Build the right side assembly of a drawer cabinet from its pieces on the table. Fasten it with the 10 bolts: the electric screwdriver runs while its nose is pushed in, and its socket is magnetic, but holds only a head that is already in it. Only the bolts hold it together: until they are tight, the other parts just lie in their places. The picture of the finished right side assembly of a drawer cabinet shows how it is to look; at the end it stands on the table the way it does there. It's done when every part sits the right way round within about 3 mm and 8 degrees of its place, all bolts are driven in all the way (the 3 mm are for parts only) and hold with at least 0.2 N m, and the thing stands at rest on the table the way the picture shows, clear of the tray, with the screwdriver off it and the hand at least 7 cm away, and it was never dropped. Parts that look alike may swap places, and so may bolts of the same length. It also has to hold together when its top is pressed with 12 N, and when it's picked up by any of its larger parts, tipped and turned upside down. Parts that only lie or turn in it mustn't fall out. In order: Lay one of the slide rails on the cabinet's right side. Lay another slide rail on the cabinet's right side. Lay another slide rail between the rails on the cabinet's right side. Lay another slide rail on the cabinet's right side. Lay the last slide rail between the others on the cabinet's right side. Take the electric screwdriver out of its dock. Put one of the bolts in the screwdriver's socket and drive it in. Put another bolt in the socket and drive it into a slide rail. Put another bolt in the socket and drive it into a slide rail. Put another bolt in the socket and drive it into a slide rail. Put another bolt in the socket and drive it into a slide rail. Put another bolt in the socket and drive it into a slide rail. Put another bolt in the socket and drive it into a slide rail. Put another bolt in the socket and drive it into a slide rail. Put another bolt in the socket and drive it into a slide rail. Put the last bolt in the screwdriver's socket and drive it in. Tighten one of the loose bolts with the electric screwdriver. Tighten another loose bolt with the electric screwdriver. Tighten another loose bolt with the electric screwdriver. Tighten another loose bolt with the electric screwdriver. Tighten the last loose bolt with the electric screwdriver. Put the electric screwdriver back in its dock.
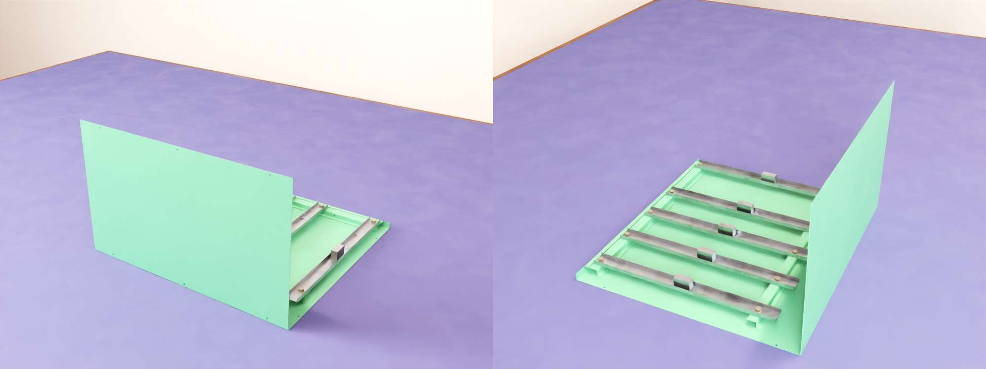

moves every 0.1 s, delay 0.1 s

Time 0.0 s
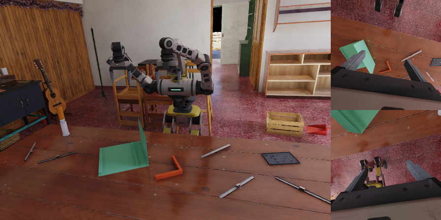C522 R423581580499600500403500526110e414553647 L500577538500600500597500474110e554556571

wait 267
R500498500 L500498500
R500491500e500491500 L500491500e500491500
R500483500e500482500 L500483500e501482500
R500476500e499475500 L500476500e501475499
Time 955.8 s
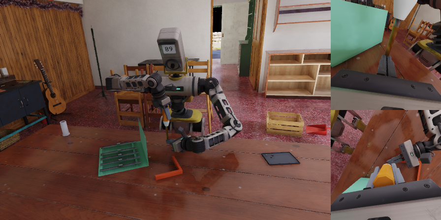C522 R496614501523597513552499415032e423571532 L494648500433525570572500569001e585637510

R500498500
R500496500
R500497500
R500498500
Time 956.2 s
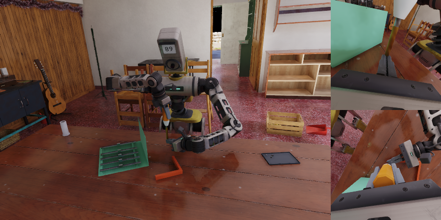C522 R496613501522597513552500415032e424571532 L494647500433525570572500569002e585637510

hold
hold
hold
hold
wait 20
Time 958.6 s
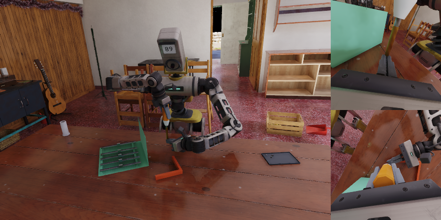C522 R496613501522597513552500415032e424571532 L494647500433524570572500569002e585638510

hold
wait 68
L500501500500500500514
L500501500500500500512
hold
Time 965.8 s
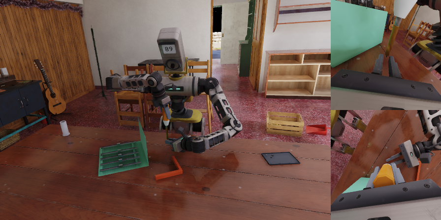C522 R496613501522597513552499415032e424571532 L494648500433524570572500569015e585638510

hold
R500497500 L501499499
R500491500 L504498496
R497483502500501500500 L507498494499498499500
R493473504500503500500 L510499494498495498500
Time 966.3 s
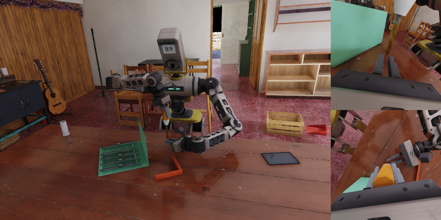C522 R496611501522597513552499415032e424570532 L495647499433524570572500569014e585637510

R484467506500505500500 L516500495496491496500
R473465509500508500500 L526501493494484492500
R464469511500510500500 L537501491492479489505
R458474511500511500500 L545502490492478488500
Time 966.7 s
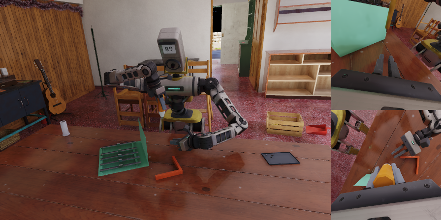C522 R489599503524597511545499411032e419565537 L502647496425533558561499579014e596635513

R454480508500511500500 L549502490494477487500
R452485504500512500500 L550503490495477487500
R451489500500512500500 L551504490496477486505
R449493496500511501500 L553504490497477485497
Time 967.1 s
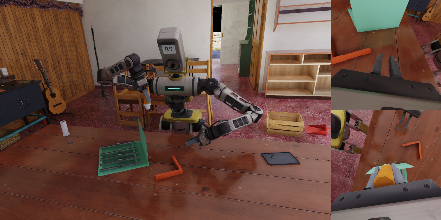C522 R470590507526596507529499404032e407564549 L523648492419553526531499595019e621623526

R449497492501511501500 L554503490498477485500
R450501487500512500500 L554503490500476485500
R452504483500512500500 L554504491501476486500
R454507480500511500500 L555504492502477486500
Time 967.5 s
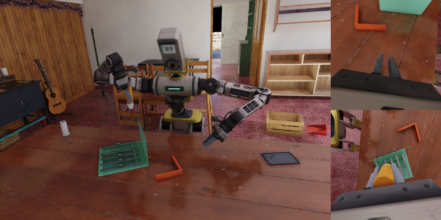C522 R448588504526596503512499401032e399567557 L546650487429570497495499600016e635601540

R456511476500511501500 L556504492504477485500
R458515473500512501500 L556504492505477486500
R461519471500512500500 L555504494506477486500e498469515
R465522470500511500500 L556503495507476487500
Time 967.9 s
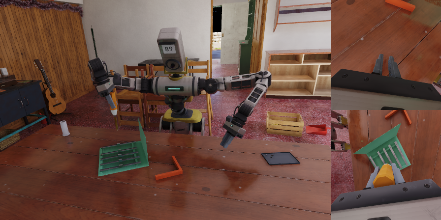C522 R426594492526596498493500400032e397571557 L572652483453585478457499590016e637577551

R469527469500511501500 L556503495508476487500
R474531469499512501500 L556504496510477488500
R479535471499512501500 L555504497511477489500
R484540476500511501500 L555505498511476490500
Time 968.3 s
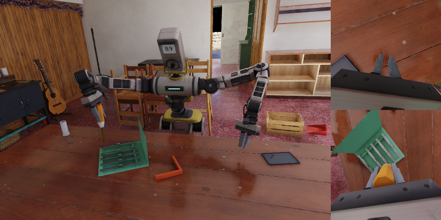C522 R414604481526596494478500403032e399574553 L593653482475594477431499573016e635570553

R490541482500509500500 L554505499512476491500
R495536488499506500500 L552506499513477492500
R498526494499503500500 L547506499512479494500
R500516498 L539508500511482495500
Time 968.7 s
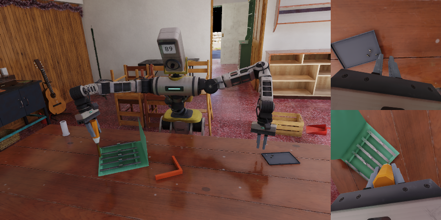C522 R409621474524597491465500406032e400581550 L617655481494599489410499544016e635569550

R501508500 L527508500508487497500
R501503500 L514509500504493498500
R500500500 L505507500501497499500
L501504499
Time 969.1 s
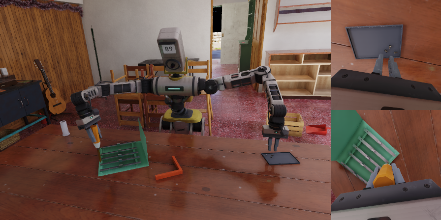C522 R409626473524597490464499407032e399584550 L629659481499600501403499525016e635575546

hold
hold
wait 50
R500500500
R500501500
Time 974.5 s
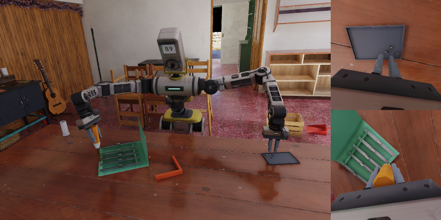C522 R409626473524597490464499407032e399584550 L629660480500600501403500524016e635576546

R500502500
R499502500
R499502500
hold
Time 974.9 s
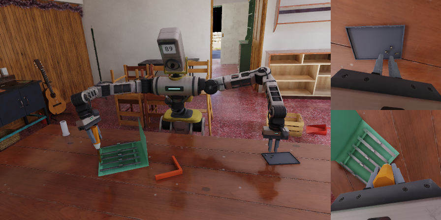C522 R409628473524597490464499407032e399584550 L629660480500600501403500524016e635576546

hold
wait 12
R500500501
R500501501
R500502500
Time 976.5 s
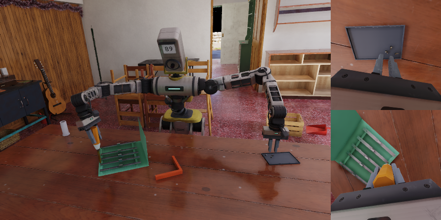C522 R409628473524597490464499407032e399584550 L629660480500600501403500524016e635576546

R500501500
R500501500
R500501500
R500501500
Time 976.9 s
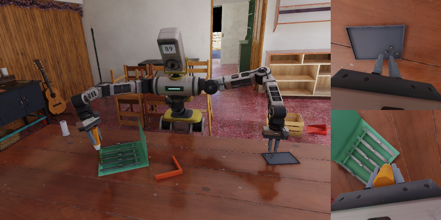C522 R409629473524597490464499407032e399585550 L629660480500600501403500524016e635576546

R500501500
R500501501
R500501501
hold
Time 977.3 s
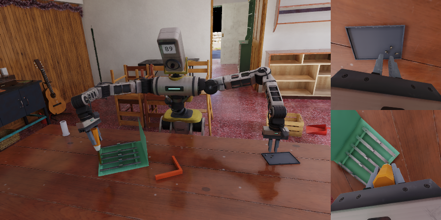C522 R409630473524597490464499407032e399585550 L629660480500600501403500524016e635576546

R500501500
R500501500
R500501500
R500500500
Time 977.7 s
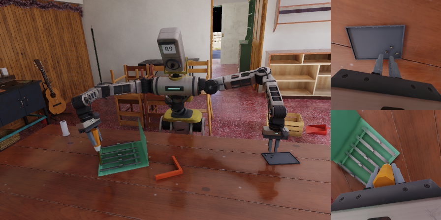C522 R409631473524597490464499407032e399586550 L629660480500600501403500524016e635576546

R500501500
R500501500
R500502500
hold
R500499500
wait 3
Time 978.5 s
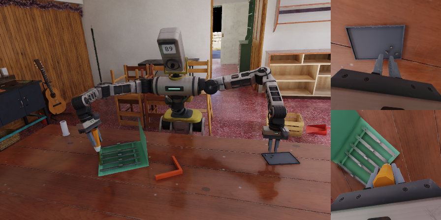C522 R409631473524597490464499407032e399586550 L629660480500600501403500524016e635576546

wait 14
R500500501
hold
R500500501
R500500501
hold
hold
hold
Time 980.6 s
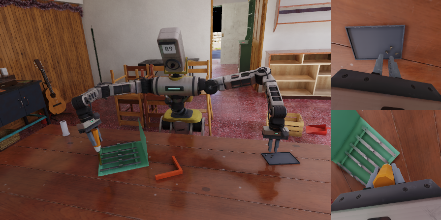C522 R409631473524596490464499407032e398586551 L629660480500600501403500524016e635576546

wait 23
R500502500
R500503500
R500505500
R500507500
hold
